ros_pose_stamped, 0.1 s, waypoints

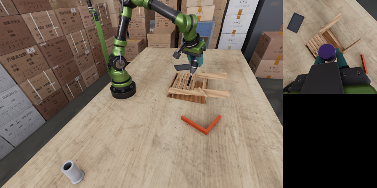R 346 -253 212, 46 12 -88, 25 -97 0, 38. Camera -134 -724 504, 27 76 -60, 91 -40 -10
pose: {position: {x: 0.3463, y: -0.2525, z: 0.2124}, orientation: {x: -0.961, y: -0.123, z: -0.245, w: 0.031}}
gripper: {position: 0.0383}

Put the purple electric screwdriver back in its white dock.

pose: {position: {x: 0.3177, y: -0.2665, z: 0.2623}, orientation: {x: -0.935, y: -0.103, z: -0.337, w: 0.037}}
gripper: {position: 0.0004}
